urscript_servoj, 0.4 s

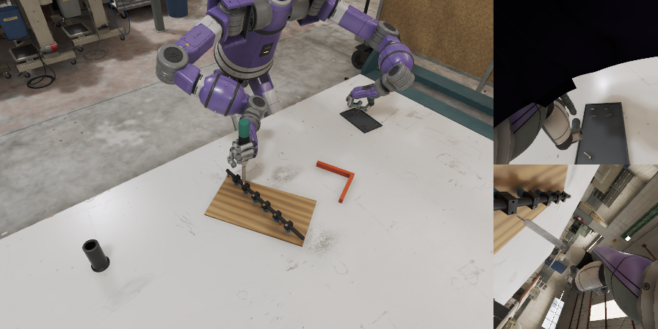R joints 104 69 -100 113 -14 -92 22, 535 -478 954, 13 -99 -3, 99 13 -2, 0, tips 35 64 103, 20 37 69, 5 36 68, -9 34 62. L joints 93 41 -70 85 107 -103 -104, 429 173 818, -7 2 -100, 86 50 -5, 2, tips 18 -35 107, 18 -60 108, 7 -43 75, -10 -40 66. Torso joints 371. Base. Camera 1149 -800 1596, -61 39 -69, 53 85 1
servoj([1.8177, 1.2124, -1.7533, 1.9770, -0.2369, -1.6048, 0.3781]) # right
rq_move(255) # right
set_thumb([0.035, 0.064, 0.103]) # right
set_index([0.020, 0.037, 0.069]) # right
set_middle([0.005, 0.036, 0.068]) # right
set_ring([-0.009, 0.034, 0.062]) # right
servoj([1.6183, 0.7155, -1.2257, 1.4894, 1.8709, -1.8059, -1.8085]) # left
rq_move(251) # left
set_thumb([0.018, -0.035, 0.107]) # left
set_index([0.018, -0.060, 0.108]) # left
set_middle([0.007, -0.043, 0.075]) # left
set_ring([-0.010, -0.040, 0.066]) # left
set_torso([0.371])
set_base([0.000, 0.000, 0.0000])

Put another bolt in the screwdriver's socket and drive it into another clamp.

servoj([1.8201, 1.2148, -1.7496, 1.9806, -0.2305, -1.6034, 0.3774]) # right
set_thumb([0.034, 0.064, 0.102]) # right
set_index([0.021, 0.046, 0.057]) # right
set_middle([0.005, 0.043, 0.059]) # right
set_ring([-0.010, 0.044, 0.053]) # right
servoj([1.5701, 0.8102, -1.2781, 1.5802, 1.7991, -1.7992, -2.0442]) # left
set_index([0.018, -0.059, 0.108]) # left
set_ring([-0.010, -0.040, 0.065]) # left
set_base([0.000, 0.000, -0.0001])
